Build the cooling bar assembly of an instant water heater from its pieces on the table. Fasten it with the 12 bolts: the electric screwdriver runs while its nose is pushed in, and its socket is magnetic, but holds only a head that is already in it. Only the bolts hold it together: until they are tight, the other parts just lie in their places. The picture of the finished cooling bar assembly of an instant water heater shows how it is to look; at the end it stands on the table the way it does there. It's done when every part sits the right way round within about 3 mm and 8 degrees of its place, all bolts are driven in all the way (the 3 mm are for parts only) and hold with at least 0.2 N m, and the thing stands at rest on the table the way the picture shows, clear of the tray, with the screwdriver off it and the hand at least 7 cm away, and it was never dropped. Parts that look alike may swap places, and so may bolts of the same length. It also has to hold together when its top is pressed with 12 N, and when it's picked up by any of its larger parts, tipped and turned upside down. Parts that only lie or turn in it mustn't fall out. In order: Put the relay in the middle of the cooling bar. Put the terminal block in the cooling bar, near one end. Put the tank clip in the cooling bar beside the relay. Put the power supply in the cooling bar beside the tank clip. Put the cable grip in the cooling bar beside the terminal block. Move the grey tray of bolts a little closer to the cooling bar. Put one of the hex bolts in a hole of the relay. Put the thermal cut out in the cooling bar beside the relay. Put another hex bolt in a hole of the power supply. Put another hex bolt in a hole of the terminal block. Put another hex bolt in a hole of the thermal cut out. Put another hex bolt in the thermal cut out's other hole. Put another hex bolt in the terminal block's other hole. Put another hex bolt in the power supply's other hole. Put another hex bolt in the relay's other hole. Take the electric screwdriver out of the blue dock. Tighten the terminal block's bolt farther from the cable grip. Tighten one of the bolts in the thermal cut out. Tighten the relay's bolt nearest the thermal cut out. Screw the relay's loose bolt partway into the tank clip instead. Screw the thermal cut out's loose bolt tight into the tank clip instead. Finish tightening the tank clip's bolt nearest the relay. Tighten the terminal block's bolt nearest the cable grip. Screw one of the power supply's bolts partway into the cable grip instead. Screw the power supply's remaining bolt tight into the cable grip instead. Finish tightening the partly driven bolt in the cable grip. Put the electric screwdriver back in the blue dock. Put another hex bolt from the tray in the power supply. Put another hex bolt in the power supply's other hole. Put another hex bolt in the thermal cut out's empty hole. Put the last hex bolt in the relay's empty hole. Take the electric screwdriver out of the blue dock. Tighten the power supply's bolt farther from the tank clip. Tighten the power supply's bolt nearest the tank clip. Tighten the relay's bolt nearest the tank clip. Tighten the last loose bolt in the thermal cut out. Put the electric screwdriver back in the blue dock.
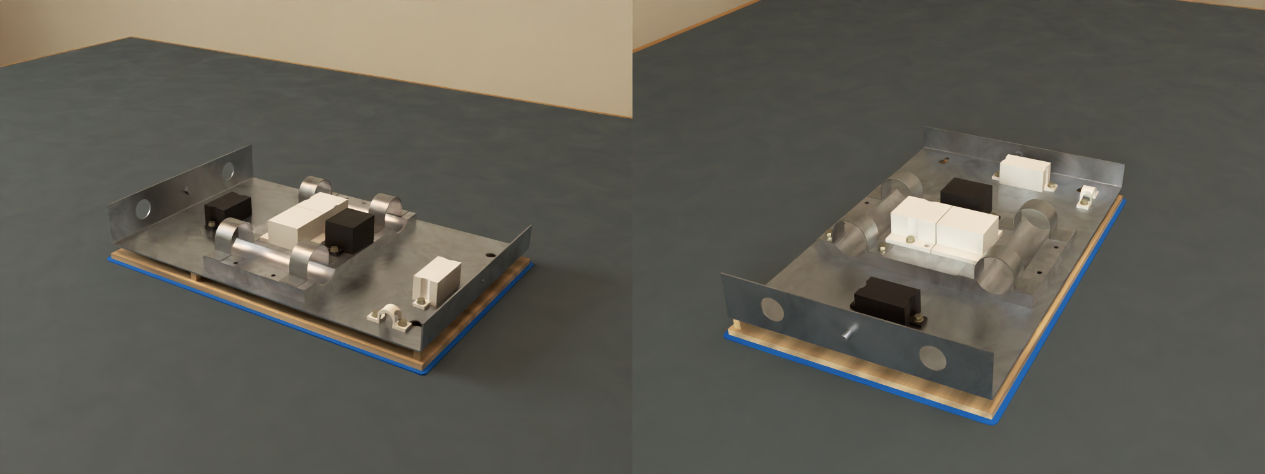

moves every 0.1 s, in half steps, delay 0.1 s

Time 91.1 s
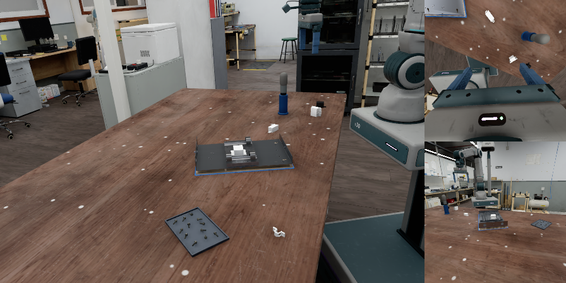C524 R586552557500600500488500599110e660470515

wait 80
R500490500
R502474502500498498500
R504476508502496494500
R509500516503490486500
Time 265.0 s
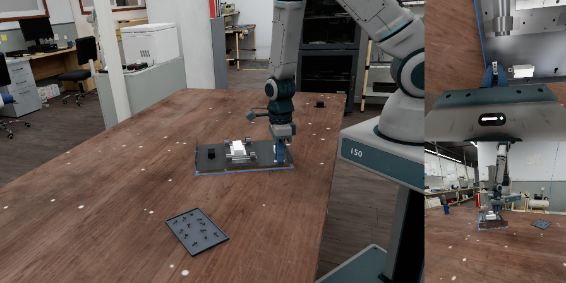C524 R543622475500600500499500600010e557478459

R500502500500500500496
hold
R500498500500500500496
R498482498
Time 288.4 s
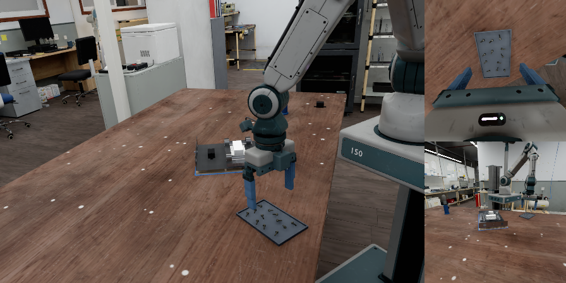C524 R525609406503600495582500557110e571479392

R514502493471498479480
R514508493469498479500
R512508495469500479477
R514508495469500477500
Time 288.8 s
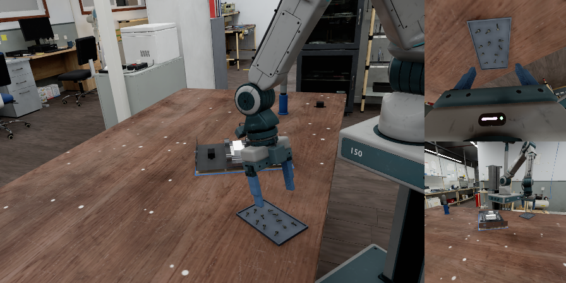C524 R527609405518595475582500558076e563479401

R514506493469500479481
R514508493471500479500
R514508493471500479480
R514508493471498477500e451544528
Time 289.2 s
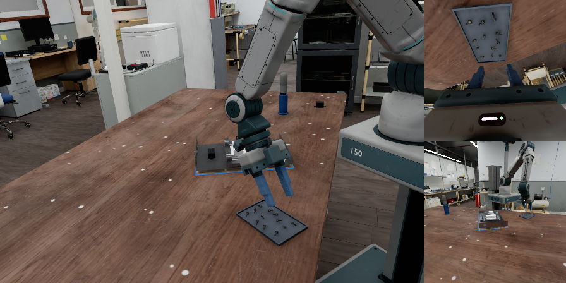C524 R530611404532584455581500558037e553485409

R514508493469498479481
R516508493469500479500
R516510493471500479500
R516510493471500477500
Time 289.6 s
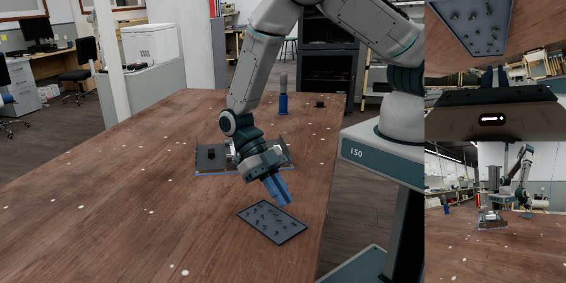C524 R533613402544566439581500559011e542494416

R518514491471500479500
R514526495479500485500
R510536496488500491500
R506534498
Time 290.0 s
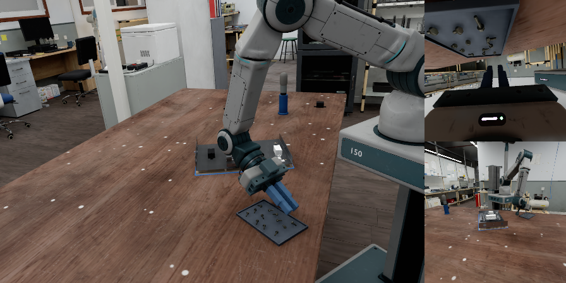C524 R536617401552548429581500559011e534506422

R502524500
hold
R500504500
hold
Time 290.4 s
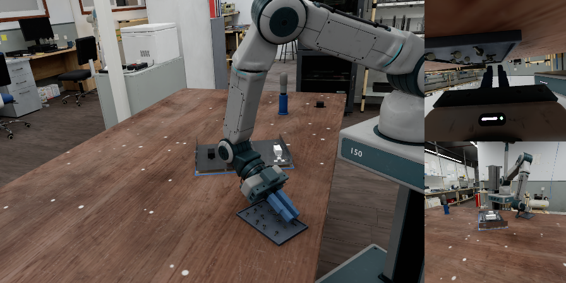C524 R537621401552547429581500559011e531512423

hold
hold
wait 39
R500500500500494500500e499506488
R500504500500484500500
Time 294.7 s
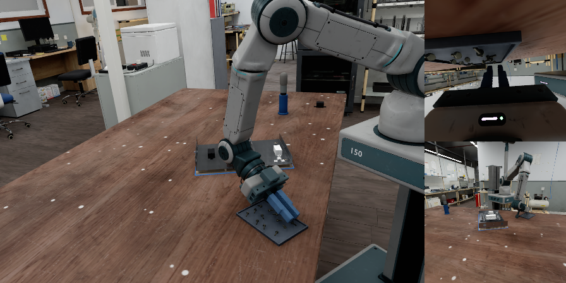C524 R537621401552547429581500559011e531512423

R500508500500482500500
R500510500
R500508500
R500508498
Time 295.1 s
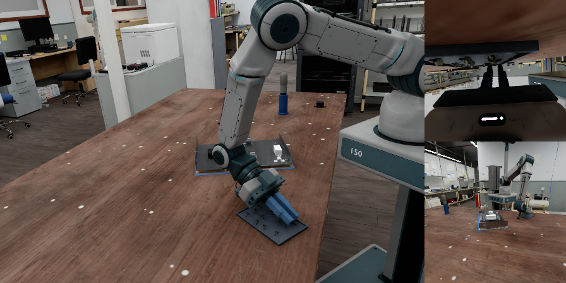C524 R537623401558547434575500566011e530514420

hold
R500502500
hold
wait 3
R500500500500500500497
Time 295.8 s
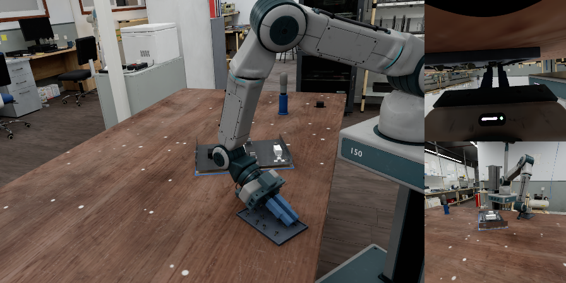C524 R537624401558547434575500566011e530515420

hold
R500500500500500500497
hold
R500496500
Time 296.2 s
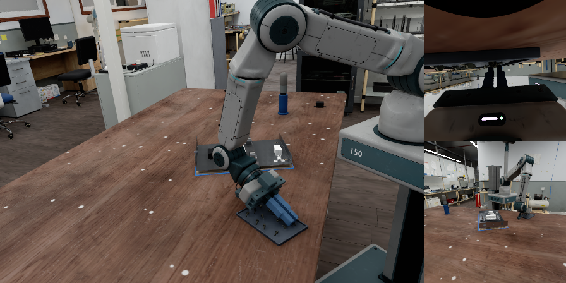C524 R537624401558547434575500566006e530515420

R500482500
R500474500
R500474500
R500482500
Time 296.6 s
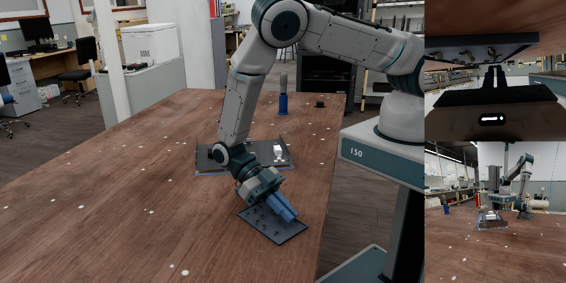C524 R537621401558547434575500566006e531512420

hold
hold
R500500500
hold
hold
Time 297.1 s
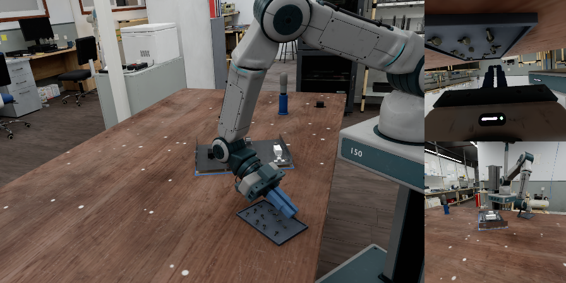C524 R537618401558547434575500566006e532510420

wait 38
R500498502
R498486508502498504500
R495474518506494508500
R492478538513488513500
R491488557519484519500
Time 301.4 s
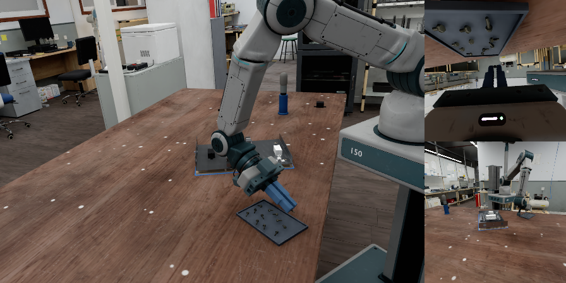C524 R536615404558551437573501568006e534507420

R489494567521482521500
R489494571521480523500
R489494573519480525500e523468489
R489494573517480527500
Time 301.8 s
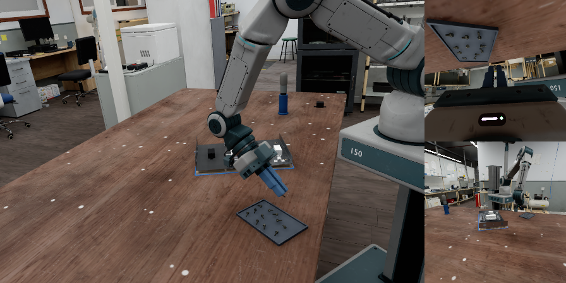C524 R533614418556569453563501578006e538499419

R489496573517480527500
R487496573515482529500
R485494573514482531500
R488494575512482531500
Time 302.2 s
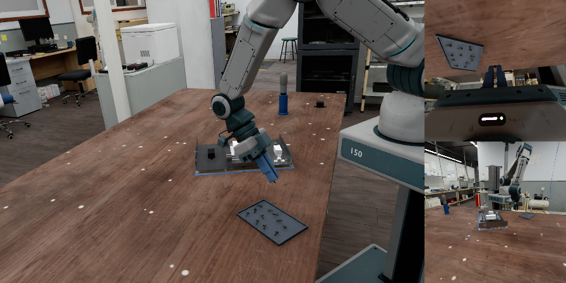C524 R531613433545584469551504586006e543492419

R487494573512482531500
R487496573513482529500
R487496573513482529500
R489496573513480529500
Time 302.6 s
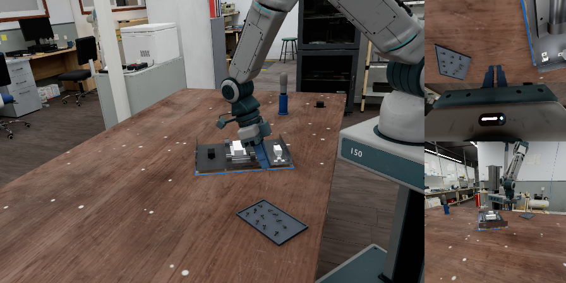C524 R528612449528594481538507592006e548485424

R489494573515480529500
R487494571517480527500
R487494571517480527500
R488494575517480527500
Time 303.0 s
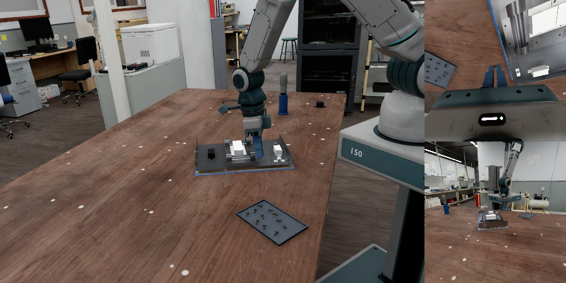C524 R526611464509599495523503597006e553479431

R488492583515480527500
R486492589513480527500
R486494589511482525500e528486593
R486496587507484526500
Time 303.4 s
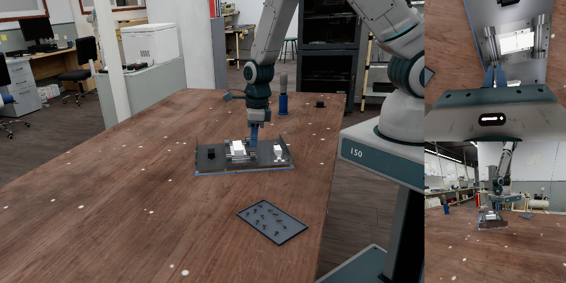C524 R523609482489599505508496600006e558475445

R488500575505486522500
R491506563503490518500
R490516541501492512500
R491526526500496508500
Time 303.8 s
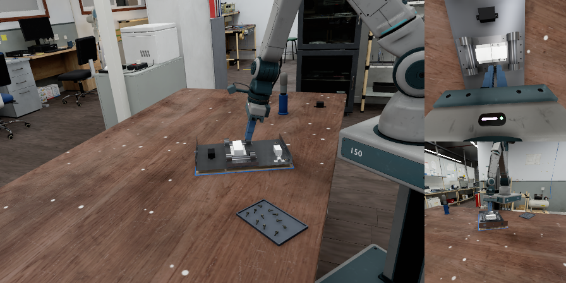C524 R520610497475596507500493600006e566474467

R493528514
R496522506
R498512500
R500506498
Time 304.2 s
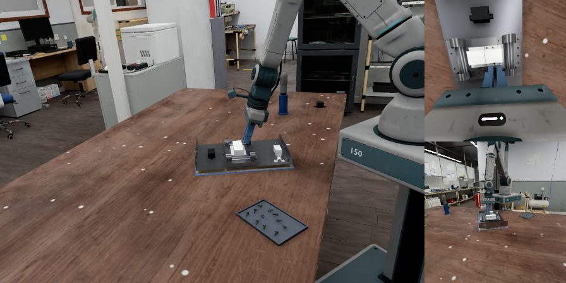C524 R519615499472596506499493600006e567478478

hold
R500500500
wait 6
R498504500
R496508498
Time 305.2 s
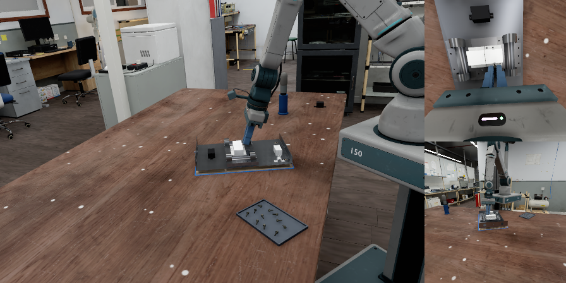C524 R519616500472596506499493600006e567479479

R496510498
R498508498
hold
R502502502
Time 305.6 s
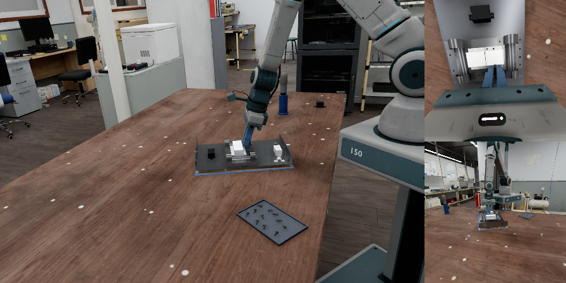C524 R518617499472596506499493600006e567480480

R500502502
hold
hold
R500500498
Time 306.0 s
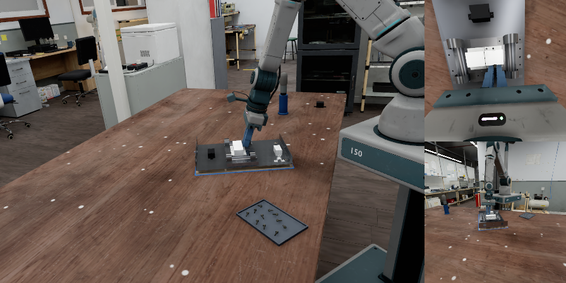C524 R518618499472596506499493600006e567481481

R500502498
hold
R500504500
R500504500
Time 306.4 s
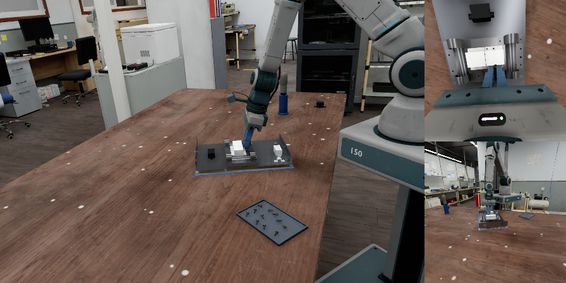C524 R518618499472596506499493600006e567481481

R500504500
R500504500
R500504502
R498502502
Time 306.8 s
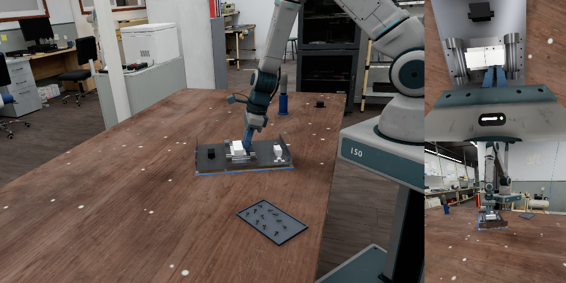C524 R518619499472596506499493600006e567482482

R496502500
hold
R498502498
R500502498
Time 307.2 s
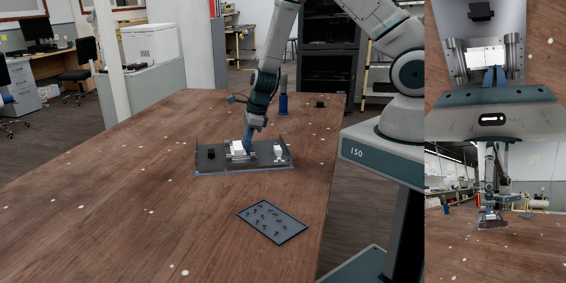C524 R518619499472596506499493600006e566482482

R500502498500498502500
R502502500
hold
R502502502
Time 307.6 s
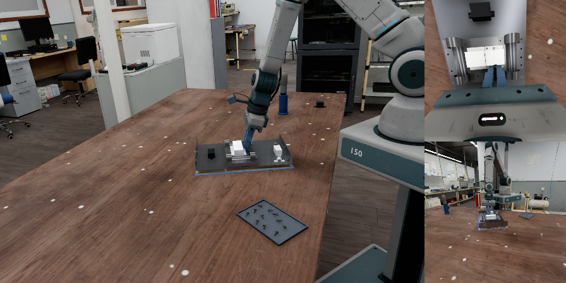C524 R518619499471596506499493600006e568482484

hold
R500502502
hold
R500502500
hold
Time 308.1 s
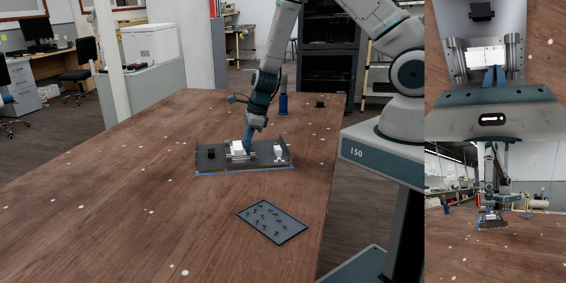C524 R518619499471596506498493600006e568482484

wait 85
R500500500
hold
hold
hold
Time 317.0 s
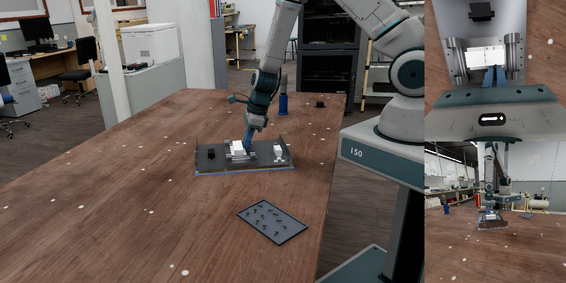C524 R518619499471596506499493600006e568482484

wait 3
R502498500500500500506
hold
hold
R506484500
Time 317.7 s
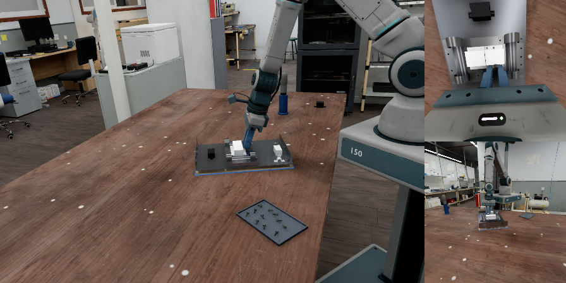C524 R519619499471596506499493600012e568482484

R514464501
R527450515500494498500e512460447
R540446532500488496500
R548452548500482494500
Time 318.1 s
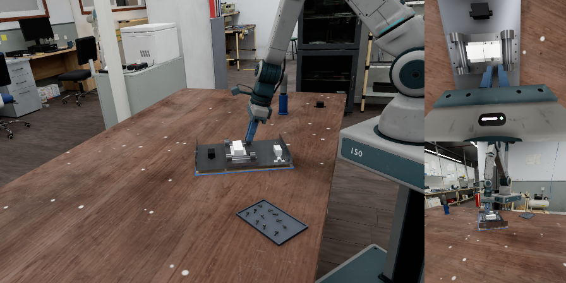C524 R523611501472596505496493600012e570477478

R561460563500478494506
R565464571500474494500
R568466575500474492505
R568472575502474492500
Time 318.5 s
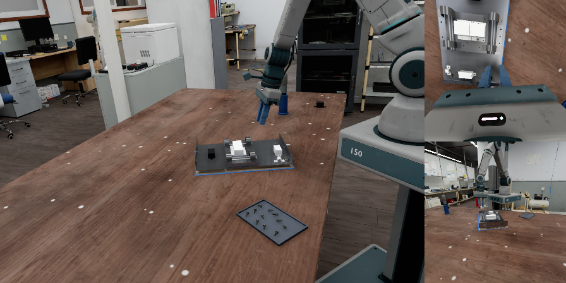C524 R536602515476597501479494597023e576471475

R566478577502472494506
R568486581504472494500
R568492581504474494506
R568496581504474494500
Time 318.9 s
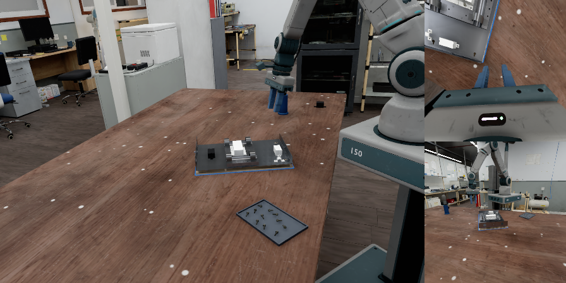C524 R550598532480598498459494591035e583471481

R572500583504474492506
R572502585504474492500
R570500587504474494505
R570498585504474494500
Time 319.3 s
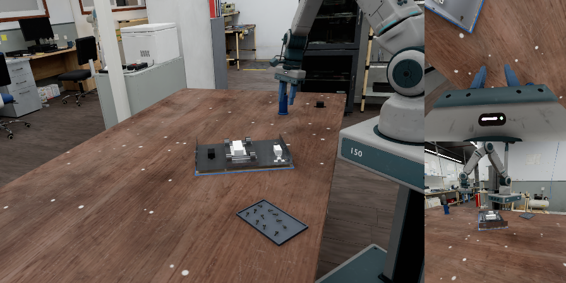C524 R565598549486599497442494581046e587476491

R570500583504474494500
R568502579504474494500e518532543
R568500577504474494500
R568500577504474494500
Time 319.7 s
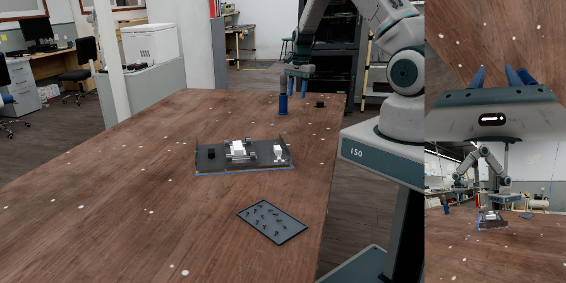C524 R579598567491600497427495568046e592482501

R570502579502474494500
R568508579502474494500
R566512577502476496500
R566518577504478496500
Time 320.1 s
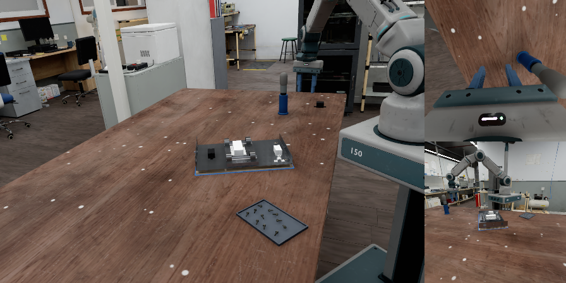C524 R594599584496600497415498553046e598491511

R568526579504480496500
R564534577504482496500
R564540575504484498500
R559540569504486498500
